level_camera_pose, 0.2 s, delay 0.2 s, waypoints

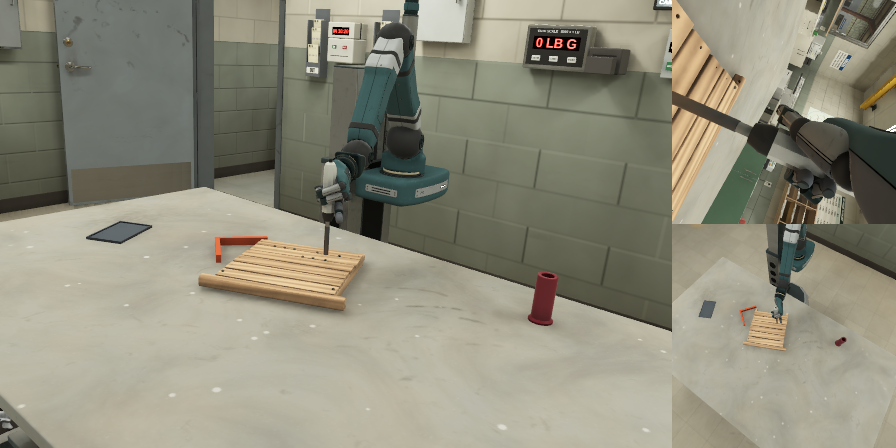R -45 333 1234, -82 35 -46, 46 -10 -88, 0, tips 65 96 79, 21 32 68, 4 34 61. Base. Camera 501, 2 29 96, 100 -6 0
R489583558418535454546490412000t500500500i500500500m500500500 B500500500

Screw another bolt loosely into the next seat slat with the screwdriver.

R489584559419535454545490412000t499500501i500502496m501505494
